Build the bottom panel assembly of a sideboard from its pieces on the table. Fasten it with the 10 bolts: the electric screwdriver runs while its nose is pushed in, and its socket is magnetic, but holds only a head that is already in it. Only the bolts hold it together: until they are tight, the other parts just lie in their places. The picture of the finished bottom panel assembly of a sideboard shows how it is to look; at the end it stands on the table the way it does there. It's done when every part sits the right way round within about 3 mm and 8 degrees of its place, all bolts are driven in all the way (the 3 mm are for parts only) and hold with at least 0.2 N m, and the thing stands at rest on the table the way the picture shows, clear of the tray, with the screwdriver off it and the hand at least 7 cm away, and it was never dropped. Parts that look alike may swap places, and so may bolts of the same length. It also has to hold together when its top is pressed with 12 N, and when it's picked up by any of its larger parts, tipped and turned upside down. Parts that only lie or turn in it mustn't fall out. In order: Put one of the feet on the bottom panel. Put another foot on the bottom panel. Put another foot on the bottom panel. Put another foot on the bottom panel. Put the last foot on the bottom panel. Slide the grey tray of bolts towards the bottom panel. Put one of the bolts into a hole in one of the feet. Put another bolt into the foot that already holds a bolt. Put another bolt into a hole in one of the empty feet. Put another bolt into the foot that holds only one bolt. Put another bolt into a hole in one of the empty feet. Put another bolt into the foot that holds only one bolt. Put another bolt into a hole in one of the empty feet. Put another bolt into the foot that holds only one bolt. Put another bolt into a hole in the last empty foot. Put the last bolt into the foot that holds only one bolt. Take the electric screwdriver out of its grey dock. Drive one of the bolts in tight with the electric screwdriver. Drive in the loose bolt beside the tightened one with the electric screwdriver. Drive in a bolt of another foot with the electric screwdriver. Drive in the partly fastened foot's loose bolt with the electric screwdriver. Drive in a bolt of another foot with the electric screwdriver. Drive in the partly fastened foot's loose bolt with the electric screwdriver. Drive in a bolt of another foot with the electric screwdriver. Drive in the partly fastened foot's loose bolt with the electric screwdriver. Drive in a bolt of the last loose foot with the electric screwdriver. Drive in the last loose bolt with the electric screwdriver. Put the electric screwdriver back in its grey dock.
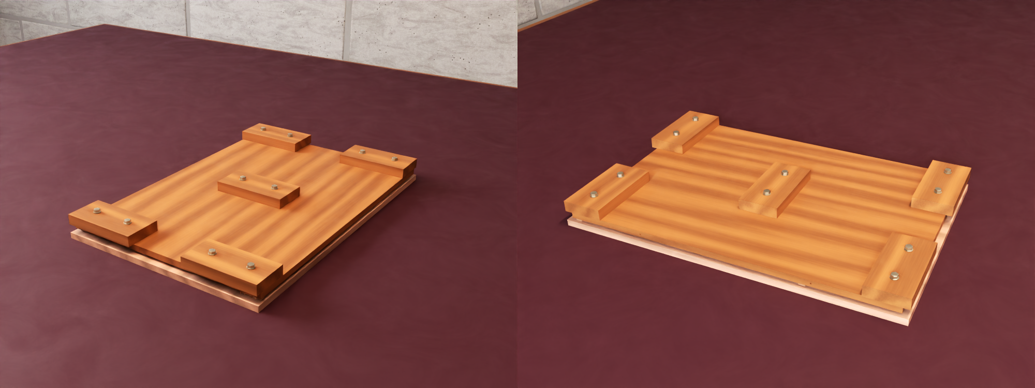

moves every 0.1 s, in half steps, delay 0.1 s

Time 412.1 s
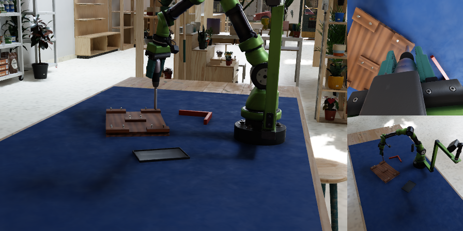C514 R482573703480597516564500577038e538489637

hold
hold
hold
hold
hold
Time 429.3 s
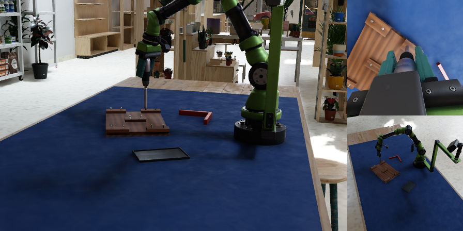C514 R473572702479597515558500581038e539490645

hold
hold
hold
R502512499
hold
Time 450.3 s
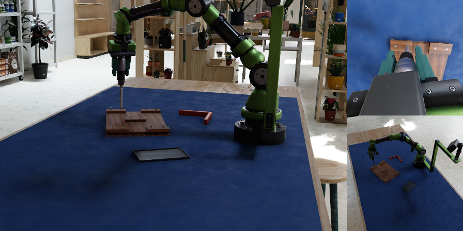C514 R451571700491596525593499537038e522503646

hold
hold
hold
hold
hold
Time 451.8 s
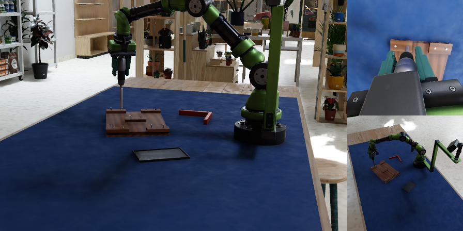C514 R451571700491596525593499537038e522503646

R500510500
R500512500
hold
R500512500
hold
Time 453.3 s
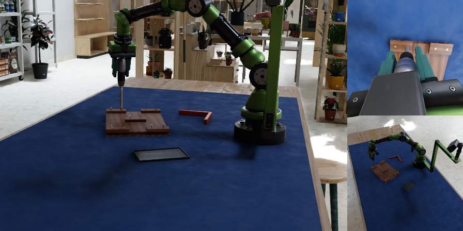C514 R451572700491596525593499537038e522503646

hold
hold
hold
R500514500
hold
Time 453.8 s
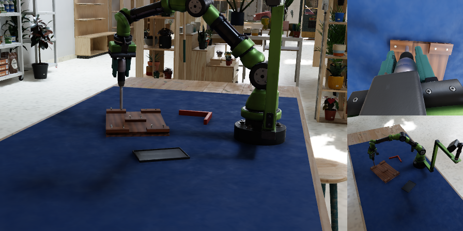C514 R451572700491596525593499537038e522503646

hold
hold
hold
R500514500
hold
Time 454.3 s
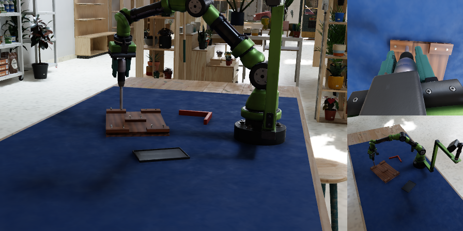C514 R451572700491596525593499537038e522503646

hold
hold
hold
R500514500
hold
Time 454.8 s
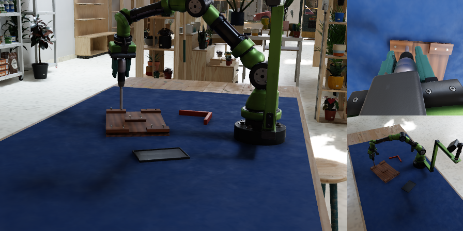C514 R451572700491596525593499537038e522503646

hold
hold
hold
hold
R500514500
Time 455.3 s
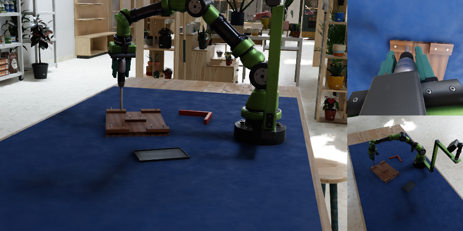C514 R451572700491596525593499537038e522503646

hold
hold
hold
hold
hold
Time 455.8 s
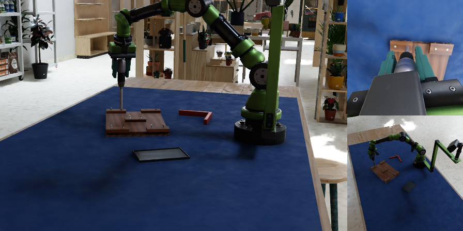C514 R451573700491596525593499537038e522503646

R500514500
hold
hold
hold
hold
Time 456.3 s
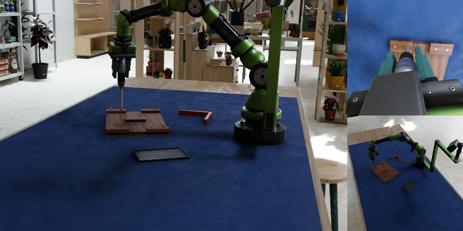C514 R451573700491596525593499537038e522503646

hold
R500514500
hold
hold
hold
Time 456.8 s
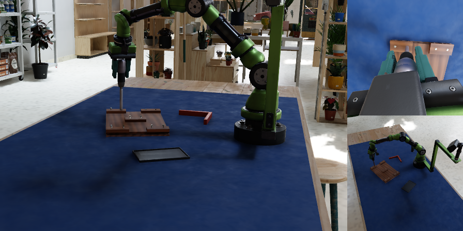C514 R451573700491596525593499537038e522503646

hold
hold
hold
R500514500
hold
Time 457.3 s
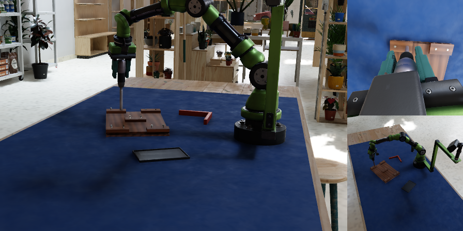C514 R451573700491596525593499537038e522503646

hold
hold
hold
hold
R500514500
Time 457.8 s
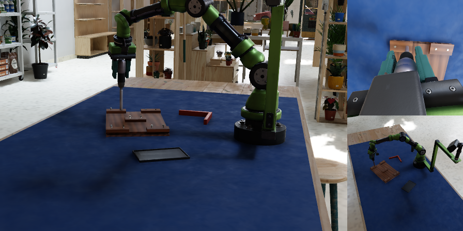C514 R451573700491596525593499537038e522503646

hold
hold
hold
hold
hold
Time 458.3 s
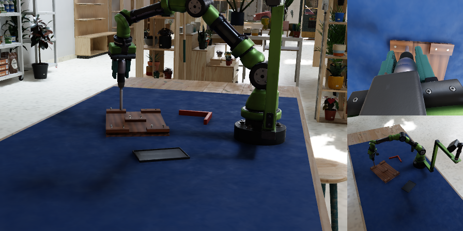C514 R451573700491596525593499537037e522503646

Re491504491
hold
hold
hold
hold
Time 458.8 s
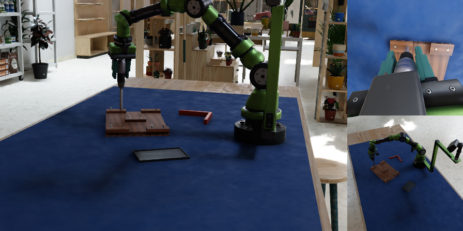C514 R451573700491596525593499537037e521503645

hold
hold
hold
R500510500
R500502500
R506496501498500504500
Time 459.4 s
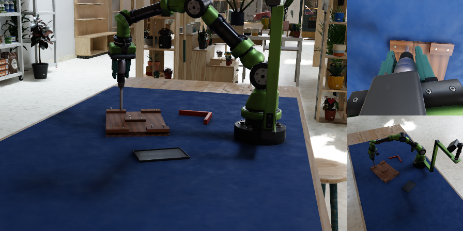C514 R451573700491596525593499537037e521503645

R519500506494500516500
R529506509491500526500
R534506510488500528500
R533510508489500525500
R533512508489500525500
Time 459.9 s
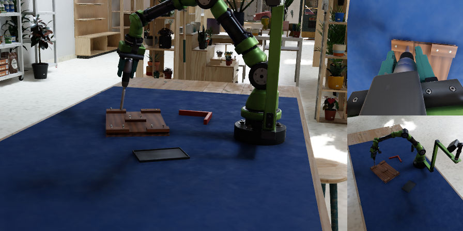C514 R457573702470594518591522536037e534493648

R533514508487500527500
R531516510486500525500
R527512507490500520500
R517500503494498509500
R504486499499498498500
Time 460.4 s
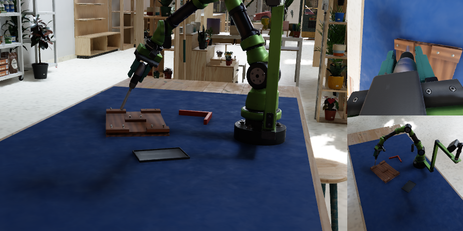C514 R465575705448585510583546532037e545490653

R494476499501502494500
R484472499503506490500
R473474493504510482500
R463478490506514478500
R462482488507518475500
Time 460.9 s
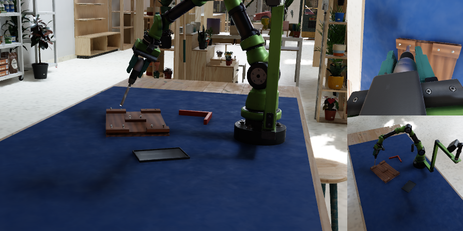C514 R461570703458590514589537529037e539491648

R462484488506518474500
R459488487506518474500
R459494487505518472500
R462498488505518472500
R467498489504516478500
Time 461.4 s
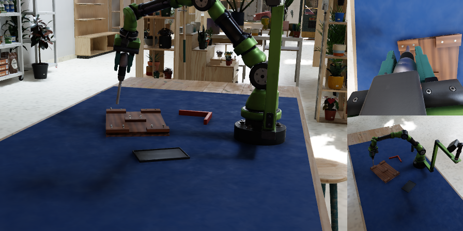C514 R451567700484596524598513515037e525500644

R476500490501510484500
R484500494500506490500
R492500496
hold
R500498500500500500500
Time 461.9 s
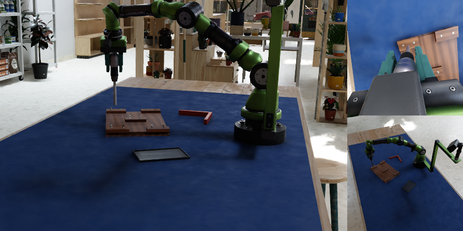C514 R446567698500596527600499506037e514511645

hold
hold
hold
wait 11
R497500500
R490502503501500502500
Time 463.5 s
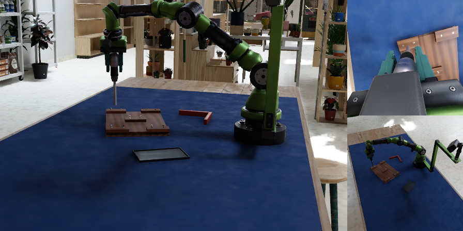C514 R445567698500596527600499506037e514512645

R481506504502500503500
R482508503
R490508503500500503500
R497506502
R500504500500500500500
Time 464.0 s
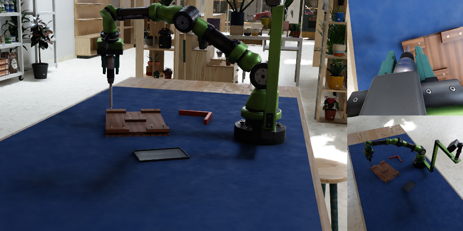C514 R442569698498596528600501506037e512515646

R500504500
R500504500
hold
R500504500
R500506500
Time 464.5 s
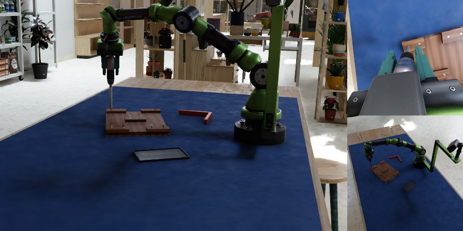C514 R442570698498596528600501506037e512515646

R500508500
R500510500
R500510500
hold
hold
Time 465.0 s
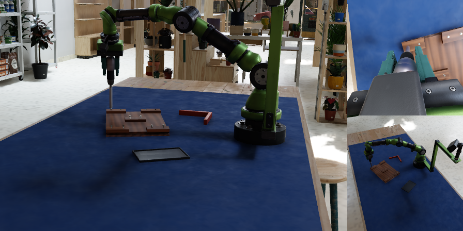C514 R442571699498596528600501506037e512515646

hold
hold
hold
hold
hold
